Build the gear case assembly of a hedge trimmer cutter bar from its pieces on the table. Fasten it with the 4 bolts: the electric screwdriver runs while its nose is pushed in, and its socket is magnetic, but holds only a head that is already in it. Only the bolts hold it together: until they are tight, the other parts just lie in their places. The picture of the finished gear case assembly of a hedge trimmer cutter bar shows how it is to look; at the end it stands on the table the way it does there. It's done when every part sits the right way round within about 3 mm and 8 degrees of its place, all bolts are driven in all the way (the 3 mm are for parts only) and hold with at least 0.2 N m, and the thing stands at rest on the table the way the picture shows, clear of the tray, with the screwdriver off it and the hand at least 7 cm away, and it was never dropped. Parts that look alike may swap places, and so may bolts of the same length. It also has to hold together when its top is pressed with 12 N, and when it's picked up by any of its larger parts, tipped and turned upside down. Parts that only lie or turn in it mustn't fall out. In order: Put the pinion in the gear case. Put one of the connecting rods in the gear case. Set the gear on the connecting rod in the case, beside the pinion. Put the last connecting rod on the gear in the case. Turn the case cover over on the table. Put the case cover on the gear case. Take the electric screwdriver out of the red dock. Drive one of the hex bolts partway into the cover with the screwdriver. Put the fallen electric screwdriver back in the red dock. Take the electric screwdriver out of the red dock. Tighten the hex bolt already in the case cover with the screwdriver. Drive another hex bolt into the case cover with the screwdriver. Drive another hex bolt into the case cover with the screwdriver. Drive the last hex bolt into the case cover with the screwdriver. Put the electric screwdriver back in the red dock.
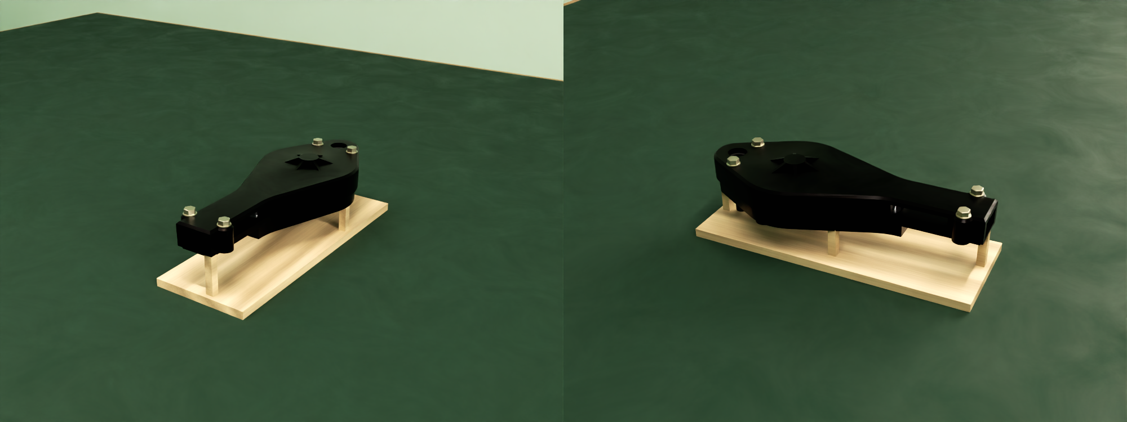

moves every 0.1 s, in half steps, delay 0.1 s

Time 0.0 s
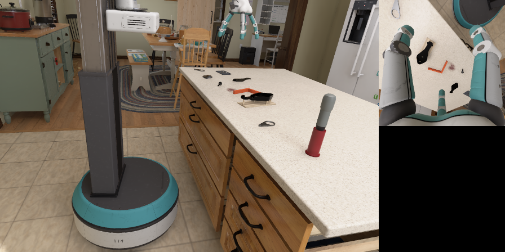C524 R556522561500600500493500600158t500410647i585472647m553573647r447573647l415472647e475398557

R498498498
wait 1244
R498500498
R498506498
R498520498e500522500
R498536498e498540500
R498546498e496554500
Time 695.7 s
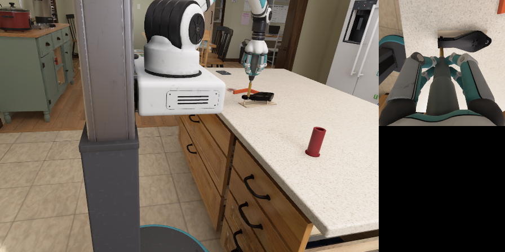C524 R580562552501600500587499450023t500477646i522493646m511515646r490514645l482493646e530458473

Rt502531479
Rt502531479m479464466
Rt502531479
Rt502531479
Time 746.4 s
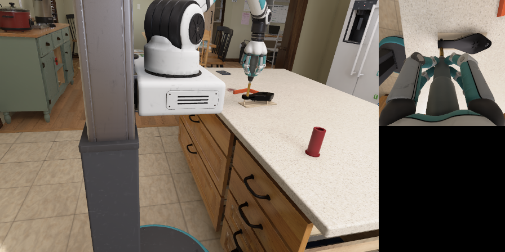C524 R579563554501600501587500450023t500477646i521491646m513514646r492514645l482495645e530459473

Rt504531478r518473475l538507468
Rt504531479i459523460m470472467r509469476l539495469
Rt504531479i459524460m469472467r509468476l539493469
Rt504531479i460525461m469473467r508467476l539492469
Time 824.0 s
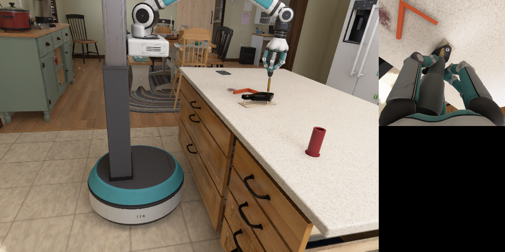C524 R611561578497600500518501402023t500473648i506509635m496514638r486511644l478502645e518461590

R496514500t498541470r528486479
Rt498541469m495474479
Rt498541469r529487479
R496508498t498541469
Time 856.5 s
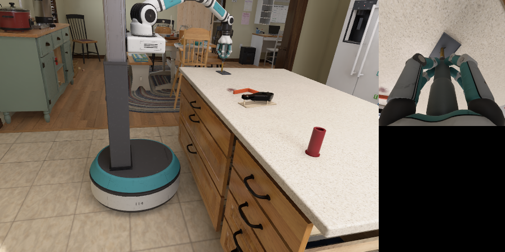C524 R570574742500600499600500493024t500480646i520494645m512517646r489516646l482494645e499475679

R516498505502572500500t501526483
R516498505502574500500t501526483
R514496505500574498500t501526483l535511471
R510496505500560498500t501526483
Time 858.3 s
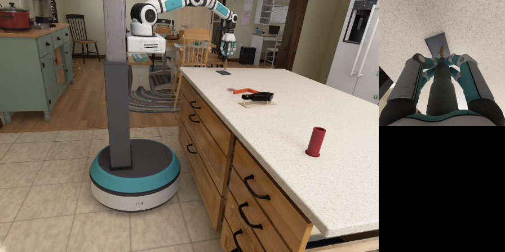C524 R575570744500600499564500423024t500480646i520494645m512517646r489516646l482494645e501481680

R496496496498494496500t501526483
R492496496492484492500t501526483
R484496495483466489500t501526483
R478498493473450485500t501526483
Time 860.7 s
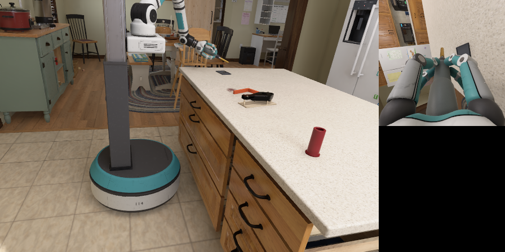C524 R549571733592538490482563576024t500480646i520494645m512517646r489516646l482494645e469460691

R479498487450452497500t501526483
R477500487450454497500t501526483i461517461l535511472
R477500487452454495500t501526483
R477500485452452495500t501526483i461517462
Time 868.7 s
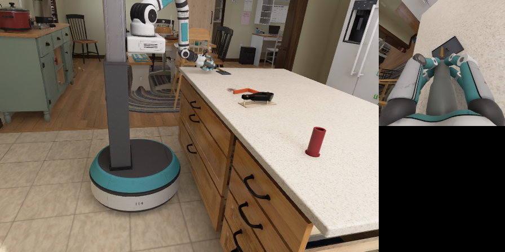C524 R548593734586538535466592483024t500480646i520494645m512517646r489516646l482495645e481470691

R504498502t502526483
R500502500t502526483
R498502498t502526483
R498500498t502526483i461517463l534511473
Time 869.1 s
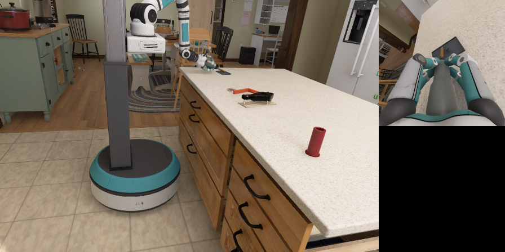C524 R549593735586538535466593483024t500480646i520494645m512517646r489516646l482494645e481471691

R498500498t502526483
Rt502526483
Rt502526483
Rt502526483
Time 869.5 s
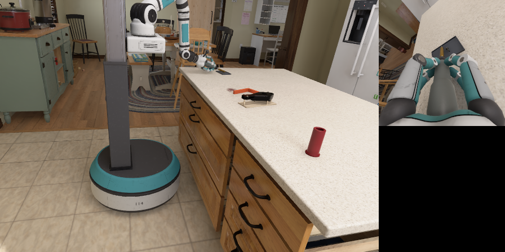C524 R549594735586537535467593483024t500480646i520494645m512517646r489516646l482495645e481471692

Rt502526483l534510473
Rt502526483
Rt502526483
Rt502526483
Rt502526483
Rt502526483
Rt502526483
Rt502526483
Rt502526483
Rt502526483
R500496498t502526483
R504498500t502526483
R508498502502500502500t502526483
R508498502t502526483m476464464
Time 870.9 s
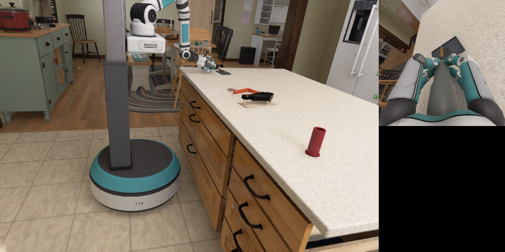C524 R550594735586537535467593483024t500480646i520494645m512517646r489516646l482495645e482472691

Rt502526483m476464465
Rt502526483m476465465
R502496500t502526483
R502494500t502526483
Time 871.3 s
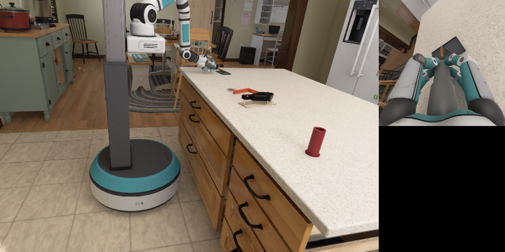C524 R550594735586537535466593484024t500480646i520494645m512517646r489516646l482495645e482472691

R500492498t502526483
R498490498t502526483
R490488495t502526483i461517462m476464464
R477484489t502526483m477464465
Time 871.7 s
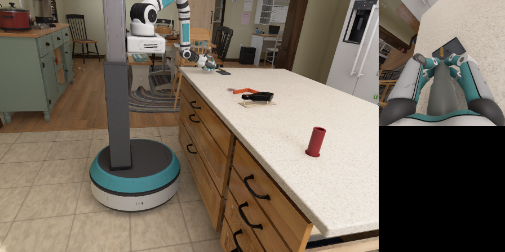C524 R550593735586538535466593484024t500481646i520494645m512517646r489517646l482495645e482470691

R471484488t502526483
R471488488t502526483
R479492489t502526483
R490494495t502526483r527467462
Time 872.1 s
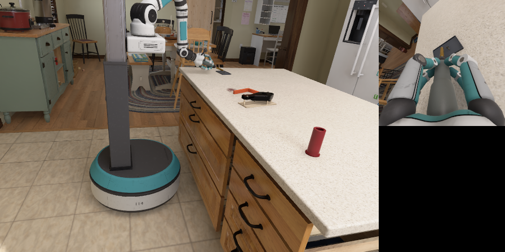C524 R544591733586538535466593484024t500481646i520494645m512517646r489517646l482495645e479468691

Rt502526483
Rt502526483
Rt502526483i461517463m477465466
Rt502526483
Rt502526483
Rt502526483m476464465
Rt502526483
Rt502526483
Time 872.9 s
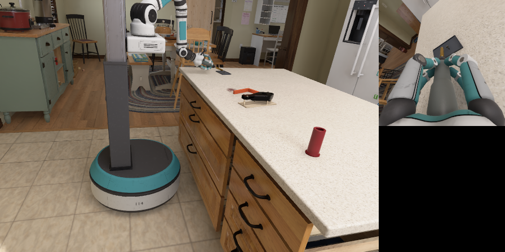C524 R544591733586538535466593484024t500481646i520494645m512517646r489517646l482495645e478468691

Rt502526483
Rt502526483
Rt502526483m477465466
Rt502526483
Rt502526483m477464465
Rt502526483
Rt502526483
Rt502526483m477465466
Rt502526483
Rt502526483
Rt502526483m476464465l533510474
Rt502525483
Rt502525483
Rt502525483m477465466
Rt502525484
Rt502525484r526466462
Rt502525484m477464465
Rt502525484
Rt502525484
Rt502525484m477465466
Rt502525484
Rt502525484
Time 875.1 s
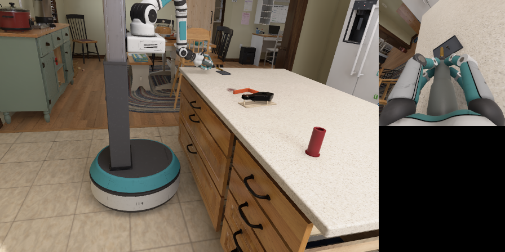C524 R544591733586538535466593484024t500481646i520494645m512517646r489517646l482495645e478468691

Rt502525484m476464465
Rt502525484
Rt502525484
Rt502525484
Rt502525484
Rt502525484
Rt502525484
Rt502525484
Rt502525484
Rt502525484
Rt502525484
Rt502525484
Rt502525484
Rt502525484
Rt502525484
Rt502525484
Rt502525484
Rt502525484
Rt502525484
Rt502525484
Rt502525484
Rt502525484
Rt502525484m477464465
Rt502525484
Rt502525484
Rt502525484
Rt502525484
Rt502525484
Rt502525484
Rt502525484
Rt502525484
Rt502525484
Rt502525484
Rt502525484
Rt502525484
Rt502525484
Rt502525484
Rt502525484
Rt502525484
Rt502525484
Rt502525484
Rt502525484
Rt502525484
Rt502525484
Rt502525484
Rt502525484
Rt502525484
Rt502525484
Rt502525484
Rt502525484
Rt502525484
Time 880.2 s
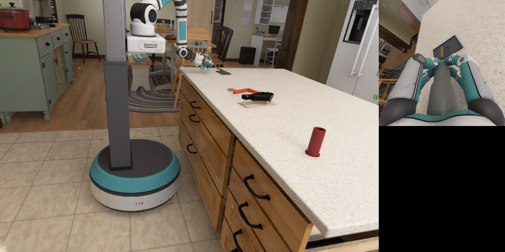C524 R544591733586538535466593484024t500481646i520494645m512517646r489517646l482495645e478468691

Rt502525484
Rt502525484
Rt502525484
Rt502525484
Rt502525484
Rt502525484
Rt502525484
Rt502525484
Rt502525484
Rt502525484l533509475
R498492496t502525484
R500482496t502525484
R501474488502506502500t502525484l533510475
R508470471508520506500t502525484
R516470455514532507500t502525484
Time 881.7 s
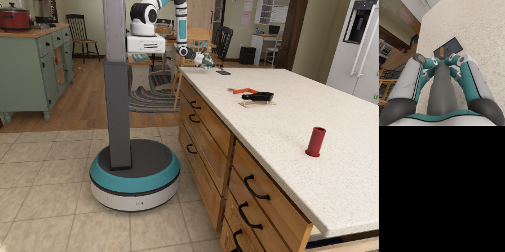C524 R544587731587538532464592486024t500481646i520494645m512517646r489516646l482495645e477463689

R521474445516538507500t502525484
R523478441520542507500t502525484
R523480439522546507500t502525484
R523480439524546505500t502525484
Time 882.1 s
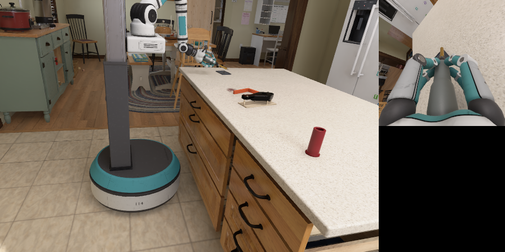C524 R549582719591540512459590511024t500481646i520494645m512517646r489516646l482495645e477459686

R525480439524546503500t502525484
R525480441526548503500t502525484
R521480443526550503500t502525484m477464464
R521480443528550500500t502525484
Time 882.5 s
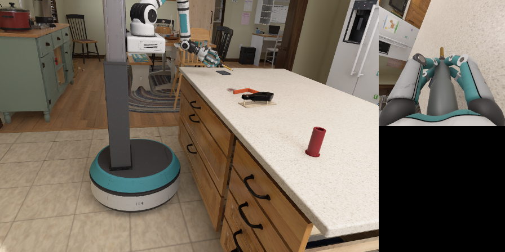C524 R555579705590543487466584541024t500481646i520494645m512517646r489516646l482495645e478456683

R525482443530550498500t502525484
R527482442530552496500t502525484
R525480441530552496500t502525484
R525480441532552496500t502525484
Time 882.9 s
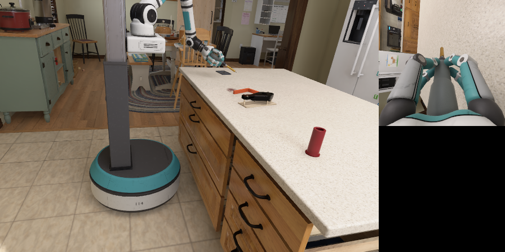C524 R560576692581547464488572568024t500481646i520494645m512517646r489516646l482495645e482455678

R527482440534554494500t502525484
R529484442534556494500t502525484
R529484438534558492500t502525485
R529482436536560492500t502525485
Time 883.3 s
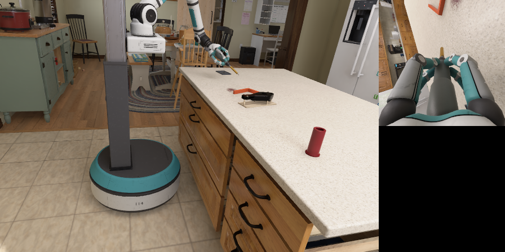C524 R566573679564555447523552582024t500481646i520494645m512517646r489516646l482495645e487453672

R526480432536562490500t502525484m476463463
R526478432537564488500t502525484
R528478430537564488500t503525484
R528478430537566488500t503525484m477464464
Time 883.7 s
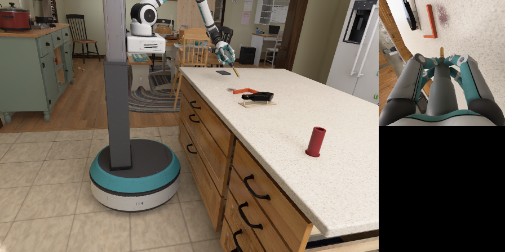C524 R572570665541567439564527572024t500480646i520494645m512517646r489516646l482495645e492450662

R528478430537568488500t503525484
R530476428539570486500t503525484r526467462
R530478422539572484500t503525484
R530478420537572486500t503525484m476464463
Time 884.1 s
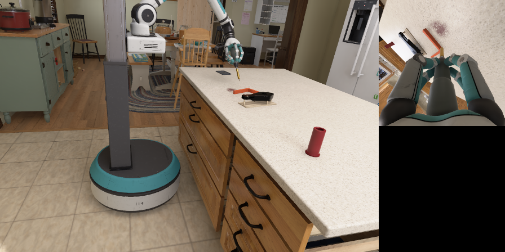C524 R578566649517582445594502533024t500480646i520494645m512517646r489516645l482495645e497448649

R530476420537572486500t503525484
R532474418539574486500t503525483
R531474416539576486500t503525483
R531476416539576486500t503525483
